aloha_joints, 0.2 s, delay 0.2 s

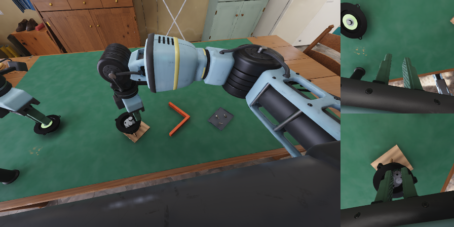R joints 117 2 -88 84 -93 92 152, 475 67 119, -2 0 -100, -94 -34 1, 17. L joints 126 66 -90 110 -86 95 18, 472 353 172, 0 0 -100, -44 -90 0, 23. Torso joints 365. Head -10 55. Camera 200 -13 495, 57 -10 -82, -17 -98 0
[2.202, 1.159, -1.565, 1.926, -1.492, 1.652, 0.311, 0.20, 2.045, 0.033, -1.535, 1.467, -1.619, 1.602, 2.654, 0.16, 0.365, -0.176, 0.959]

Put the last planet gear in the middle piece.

[2.202, 1.158, -1.565, 1.926, -1.491, 1.651, 0.311, 0.20, 2.055, -0.113, -1.529, 1.299, -1.622, 1.601, 2.644, 0.11, 0.365, -0.174, 0.960]
